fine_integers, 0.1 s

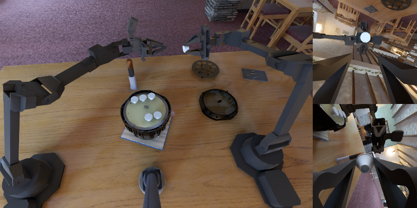R 493 -206 275, -9 98 -16, 26 17 95, 31. L 481 -92 305, 17 -98 -6, 94 18 -30, 46. Head -6 54. Camera -87 -8 659, 59 -6 -81, -10 -99 0
49350,-20577,27455,-2107,-22093,-18643,3096,48054,-9188,30499,9395,15369,-12688,4575,-1036,9416

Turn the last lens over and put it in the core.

49006,-16739,28612,-1526,-20600,-19512,2930,48053,-9188,30499,9388,15373,-12688,4576,-1036,9416
